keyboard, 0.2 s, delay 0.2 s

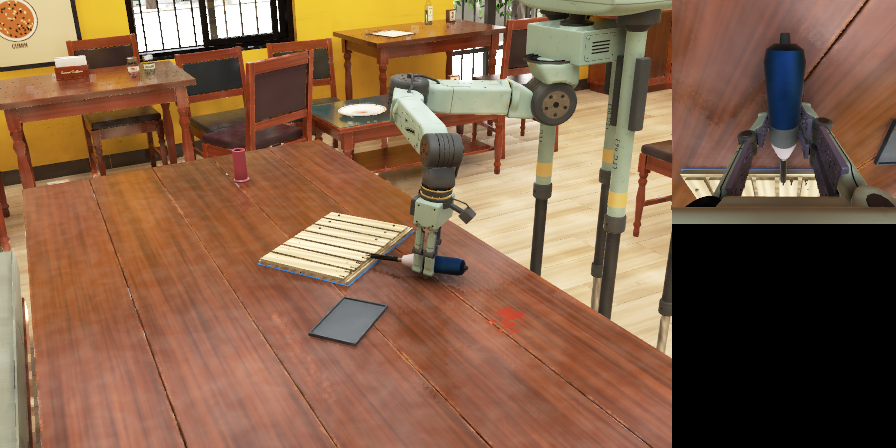R 162 656 1326, -9 99 5, -52 -1 -86, 37. Base. Camera 690, -2 39 92, 100 5 0

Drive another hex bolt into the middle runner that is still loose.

> a1 w1 x17
